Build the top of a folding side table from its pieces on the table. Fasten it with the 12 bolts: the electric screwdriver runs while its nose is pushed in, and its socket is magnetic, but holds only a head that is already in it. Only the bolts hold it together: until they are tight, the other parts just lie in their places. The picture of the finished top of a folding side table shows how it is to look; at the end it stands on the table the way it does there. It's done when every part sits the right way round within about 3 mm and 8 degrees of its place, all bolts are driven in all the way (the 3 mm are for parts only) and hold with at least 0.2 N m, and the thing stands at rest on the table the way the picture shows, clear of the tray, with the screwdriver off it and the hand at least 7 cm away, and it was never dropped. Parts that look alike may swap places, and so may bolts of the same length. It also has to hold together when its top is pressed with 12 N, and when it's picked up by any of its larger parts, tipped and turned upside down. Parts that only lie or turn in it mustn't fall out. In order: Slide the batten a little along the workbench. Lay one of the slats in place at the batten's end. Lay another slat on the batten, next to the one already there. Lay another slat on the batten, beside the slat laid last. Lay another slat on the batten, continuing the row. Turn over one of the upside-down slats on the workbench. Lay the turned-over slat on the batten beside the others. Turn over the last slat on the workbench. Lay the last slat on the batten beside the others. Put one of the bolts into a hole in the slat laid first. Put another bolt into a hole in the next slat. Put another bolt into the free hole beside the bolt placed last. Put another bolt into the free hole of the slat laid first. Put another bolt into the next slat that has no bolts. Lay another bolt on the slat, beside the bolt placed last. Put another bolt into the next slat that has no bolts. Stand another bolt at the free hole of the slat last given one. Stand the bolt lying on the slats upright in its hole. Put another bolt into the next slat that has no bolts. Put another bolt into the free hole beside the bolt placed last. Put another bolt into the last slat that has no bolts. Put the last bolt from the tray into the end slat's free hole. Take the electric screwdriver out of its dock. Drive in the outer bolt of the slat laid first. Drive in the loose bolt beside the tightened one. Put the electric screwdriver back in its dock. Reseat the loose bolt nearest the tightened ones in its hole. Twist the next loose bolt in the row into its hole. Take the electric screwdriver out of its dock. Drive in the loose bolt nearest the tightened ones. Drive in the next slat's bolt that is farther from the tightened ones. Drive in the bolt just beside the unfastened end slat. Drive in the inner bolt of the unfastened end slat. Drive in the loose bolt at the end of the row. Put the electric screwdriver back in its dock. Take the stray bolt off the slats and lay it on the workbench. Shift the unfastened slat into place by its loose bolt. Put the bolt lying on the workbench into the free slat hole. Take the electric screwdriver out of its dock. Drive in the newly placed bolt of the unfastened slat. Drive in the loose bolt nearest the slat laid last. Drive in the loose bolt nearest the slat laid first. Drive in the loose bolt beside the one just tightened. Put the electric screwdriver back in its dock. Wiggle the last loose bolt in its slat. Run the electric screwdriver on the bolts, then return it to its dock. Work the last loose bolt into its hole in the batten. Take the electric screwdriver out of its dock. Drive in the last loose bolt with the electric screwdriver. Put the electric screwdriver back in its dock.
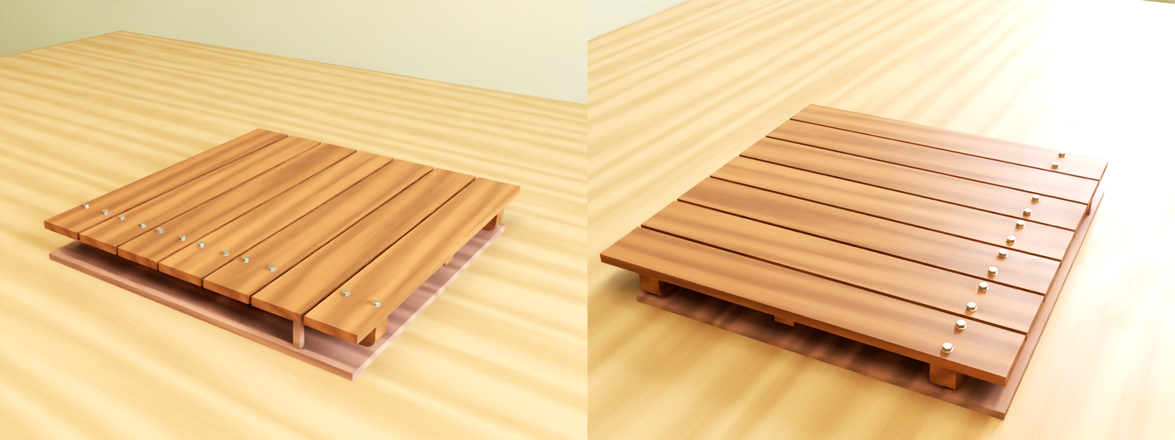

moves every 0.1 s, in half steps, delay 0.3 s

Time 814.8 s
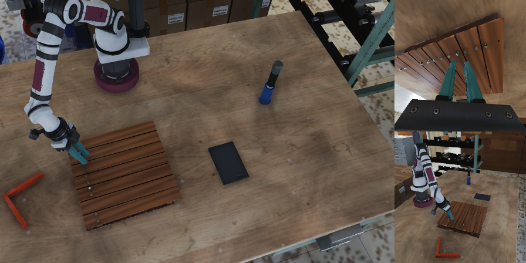C558 R441782390537593494509503600015

R592498445495492497500
R593498451497492496504
R598498458497492496500
R601500461497492496505
R602502469497492496500
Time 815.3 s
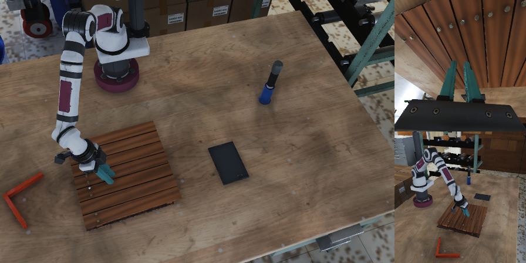C558 R465782375539592496501504600015

R604502477497494496500
R607504485499494496500
R608506491499492494500
R607506497501492494500
R608506503501492496505
